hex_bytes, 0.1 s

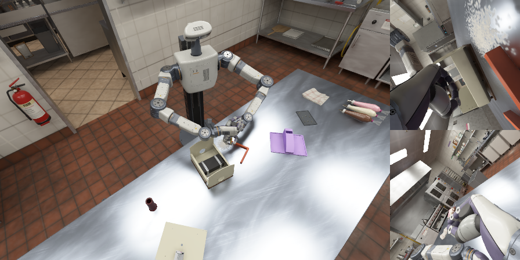R 208 786 756, 67 -7 74, 74 -2 -67, 0, tips 17 31 123, 22 43 123, 5 41 122, -10 39 75, -21 37 73. L 156 978 718, -11 21 -97, 99 1 -11, 0, tips 17 -39 106, 19 -51 108, 6 -43 71, -10 -41 63, -21 -40 57. Base. Camera 1075, -5 75 66, 100 7 0

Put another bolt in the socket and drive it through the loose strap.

8037F87FB81C80B802FFF800800800800800800800800800800800800800800800800800800800800800FFF800800800800800800800800800800800800800800800800800800
